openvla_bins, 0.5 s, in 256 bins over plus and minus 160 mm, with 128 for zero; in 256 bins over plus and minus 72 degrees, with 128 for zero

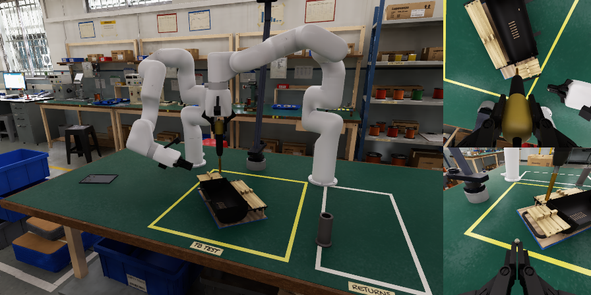R -157 81 1223, 91 40 7, -7 31 -95, 2. L -10 -80 1074, 2 95 30, -100 1 4, 35. Camera 530, -2 -95 -30

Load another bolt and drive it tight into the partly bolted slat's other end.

128 128 128 128 128 128 0 82 107 157 129 166 140 0
